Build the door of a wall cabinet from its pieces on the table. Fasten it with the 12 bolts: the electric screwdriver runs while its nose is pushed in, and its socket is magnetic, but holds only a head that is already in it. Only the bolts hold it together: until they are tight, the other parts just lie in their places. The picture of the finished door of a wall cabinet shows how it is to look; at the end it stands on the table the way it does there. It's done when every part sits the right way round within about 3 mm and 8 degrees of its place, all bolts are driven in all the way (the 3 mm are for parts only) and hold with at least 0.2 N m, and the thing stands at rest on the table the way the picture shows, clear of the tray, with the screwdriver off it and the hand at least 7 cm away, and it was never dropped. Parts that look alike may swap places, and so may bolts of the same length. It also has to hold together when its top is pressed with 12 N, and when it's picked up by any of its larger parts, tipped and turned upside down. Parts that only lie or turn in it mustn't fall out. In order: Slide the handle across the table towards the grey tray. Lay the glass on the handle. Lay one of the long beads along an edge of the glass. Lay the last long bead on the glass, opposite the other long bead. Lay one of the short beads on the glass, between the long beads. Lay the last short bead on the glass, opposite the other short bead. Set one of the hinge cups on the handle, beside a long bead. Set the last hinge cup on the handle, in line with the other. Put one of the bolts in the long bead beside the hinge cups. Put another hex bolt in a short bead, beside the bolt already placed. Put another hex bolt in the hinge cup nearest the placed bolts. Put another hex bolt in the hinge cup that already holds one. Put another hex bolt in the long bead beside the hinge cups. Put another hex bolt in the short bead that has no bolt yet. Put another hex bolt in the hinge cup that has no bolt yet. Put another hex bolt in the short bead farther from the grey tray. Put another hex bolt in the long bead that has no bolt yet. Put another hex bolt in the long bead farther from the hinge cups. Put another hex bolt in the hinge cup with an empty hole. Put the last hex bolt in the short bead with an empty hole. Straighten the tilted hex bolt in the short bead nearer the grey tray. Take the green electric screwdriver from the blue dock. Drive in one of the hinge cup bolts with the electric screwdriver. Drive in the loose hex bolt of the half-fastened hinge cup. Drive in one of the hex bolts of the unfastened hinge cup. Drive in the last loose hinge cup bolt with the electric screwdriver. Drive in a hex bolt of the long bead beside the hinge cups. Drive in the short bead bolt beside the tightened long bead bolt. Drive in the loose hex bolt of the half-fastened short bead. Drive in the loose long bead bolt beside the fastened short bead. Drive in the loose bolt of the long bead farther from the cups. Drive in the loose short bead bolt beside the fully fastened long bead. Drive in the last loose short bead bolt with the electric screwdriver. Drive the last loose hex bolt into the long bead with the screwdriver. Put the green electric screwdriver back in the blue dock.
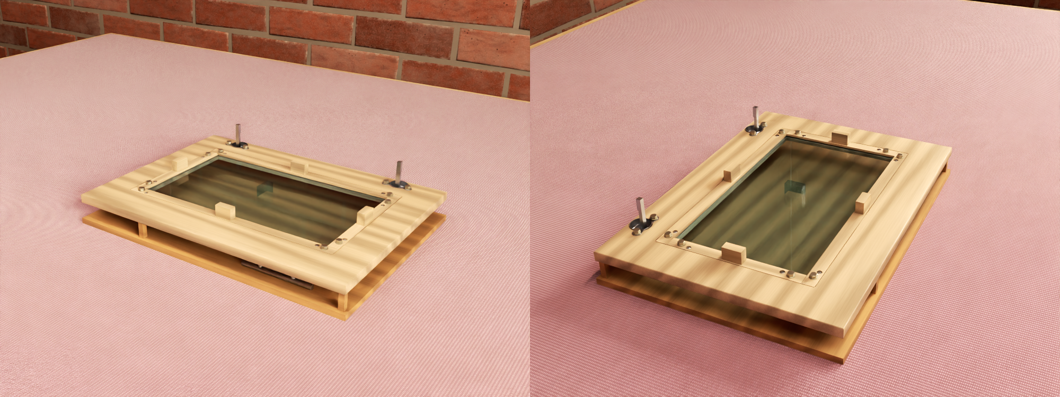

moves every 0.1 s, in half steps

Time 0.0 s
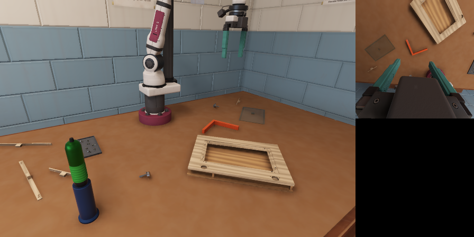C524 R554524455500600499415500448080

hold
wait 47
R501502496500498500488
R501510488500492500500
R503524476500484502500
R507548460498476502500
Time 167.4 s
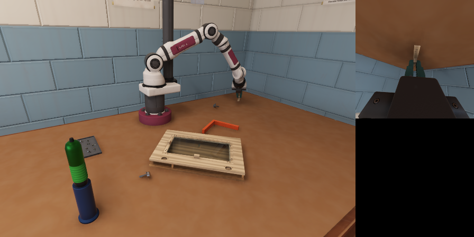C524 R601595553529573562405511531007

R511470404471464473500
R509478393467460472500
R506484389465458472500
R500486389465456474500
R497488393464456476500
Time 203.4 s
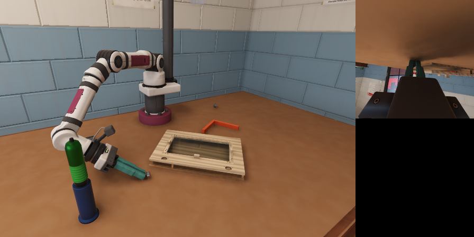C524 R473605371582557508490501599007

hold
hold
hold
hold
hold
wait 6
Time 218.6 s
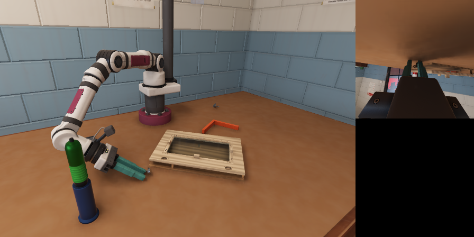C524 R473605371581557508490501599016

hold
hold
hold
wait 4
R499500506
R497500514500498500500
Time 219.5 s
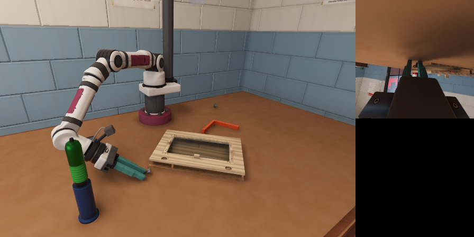C524 R473605372582557508490501599016

R497500516
R497500512500498500500
R498500508500498500500
hold
hold
hold
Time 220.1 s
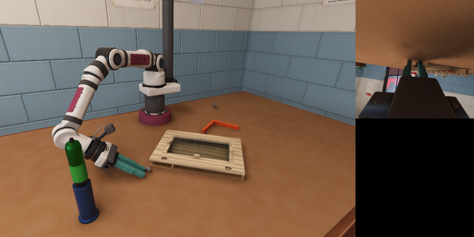C524 R472605374581557509488501599016

hold
hold
hold
hold
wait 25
R498498500
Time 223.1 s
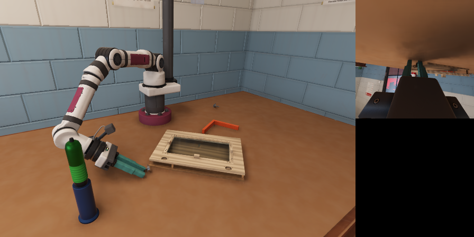C524 R473605374581557509488501599016

R494494499
R490488498
R490484498500500500508
R490478498
R490474498
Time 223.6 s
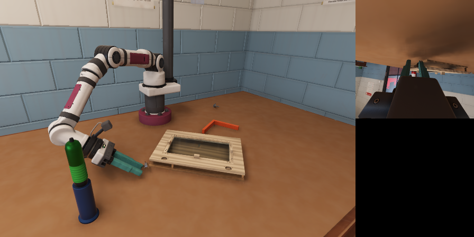C524 R470602374581557509488501599024

R492472498
R494472499
R496480499
hold
hold
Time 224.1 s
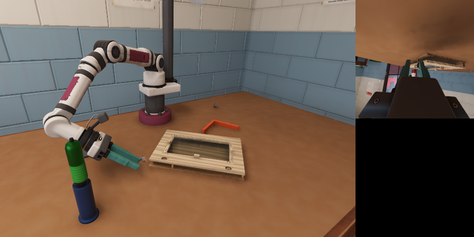C524 R469596373581558509488501599024

R500500500
hold
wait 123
R500498500
R500488500
R504480501
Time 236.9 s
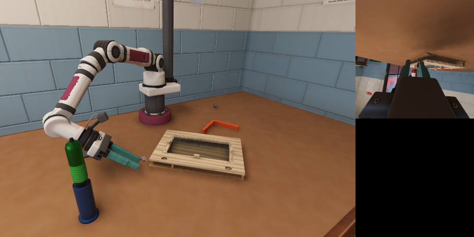C524 R469596373581557509488501599024

R517476506502498502500
R532476511502494502500
R548478517504492501500
R560484523504490501500
R568486527503488503500
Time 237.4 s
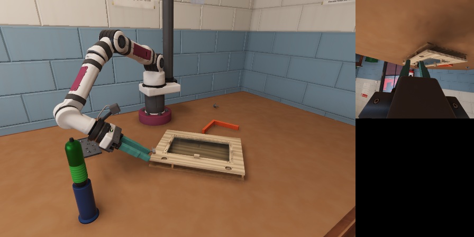C524 R479589377580559514483499599024

R569488531503488505500
R566490535505488503500
R564492536503488503500
R564496536503486505500
R566498537503486505500
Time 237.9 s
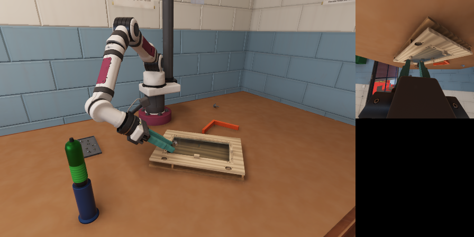C524 R497587385575562525473495596024

R565498539501486504500
R565498541501486504500
R564498543501486504500
R564498543501486504500
R562500542499484506500
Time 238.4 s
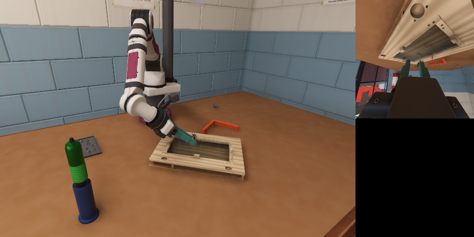C524 R514587396568565534461493592024

R562500544499484506500
R562502546497484505500
R561500548497484503500
R559500550497484503500
R556500551497484503500
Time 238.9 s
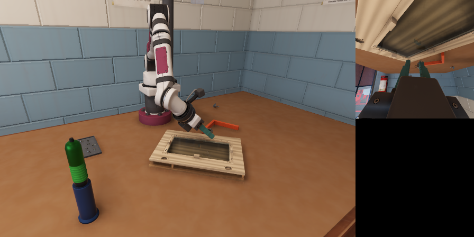C524 R530587408559570542448493585024

R554502553495484505500
R554504555495484505500
R552504554495484503500
R549504556495484503500
R547504557493482503500
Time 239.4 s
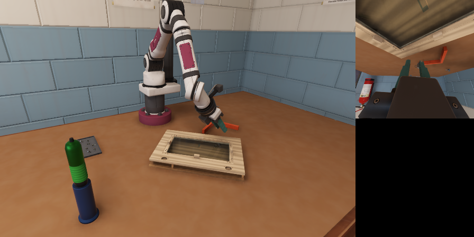C524 R544588422549574546436494577024

R546506559493482503500
R546506559493482503500
R546506561494484501500
R544508561494484501500
R541510558494482501500
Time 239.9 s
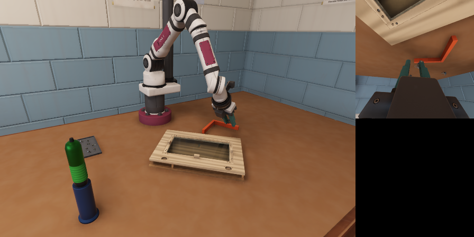C524 R557590438539579548425497566024

R538510560492482500500
R536512561492484500500
R533514556494486501500
R526516549496488501500
R519518537496490499500
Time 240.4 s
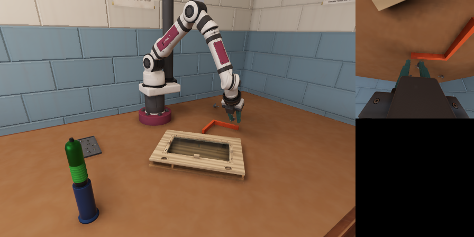C524 R566594453531582547416500555024

R513518525498494500500
R508516512
R503514505
hold
R500502500
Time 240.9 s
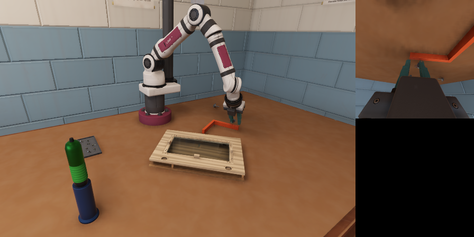C524 R568597457529583548415500552024

hold
hold
hold
hold
hold
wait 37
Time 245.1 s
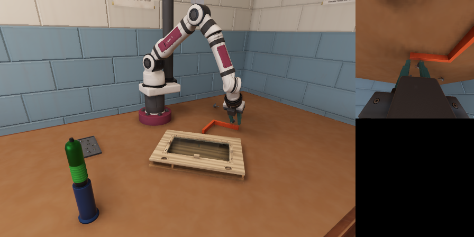C524 R568597456530583548415500552024

R500504500
R502508498
R502510498
R502512500
R502512500
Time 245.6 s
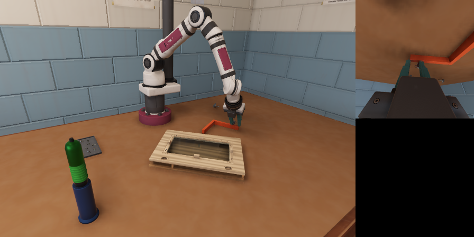C524 R568600456529583548415500552024

R500512500
R500508498
R500504498
R499500496
R497500495
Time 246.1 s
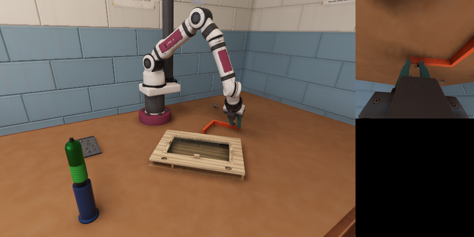C524 R568601456530583548415500552024

R497500495
R495500493
R494500490
R500500500500500500500
R500500500498498500500
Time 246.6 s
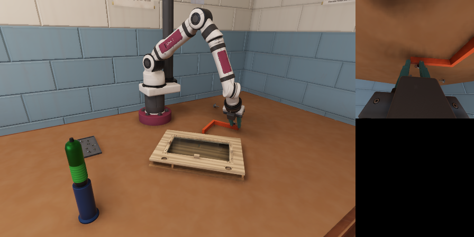C524 R568601456531582549415500553024

hold
hold
R500500500498500502500
hold
hold
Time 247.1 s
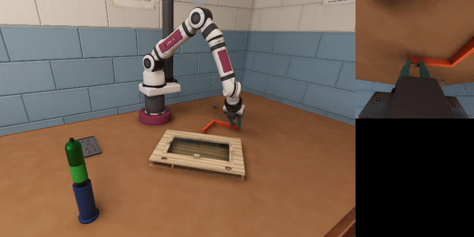C524 R568601456530583548415500553024

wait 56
R497500497
R495500497498498502500
hold
hold
hold
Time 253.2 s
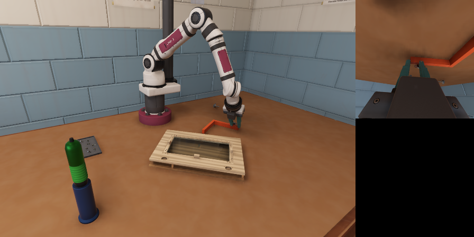C524 R568601456530583547415501552024

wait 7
R495500495
R493500492
hold
hold
hold
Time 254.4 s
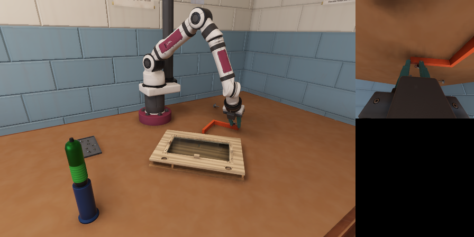C524 R568601456530582548415501553024

hold
R493498492
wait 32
R492498490
hold
R492498488
hold
hold
hold
hold
hold
hold
hold
hold
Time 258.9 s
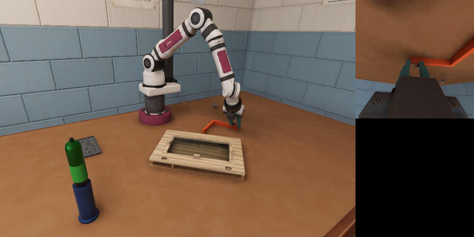C524 R568601456531582548415500553024

hold
hold
R490498488
R491500486
hold
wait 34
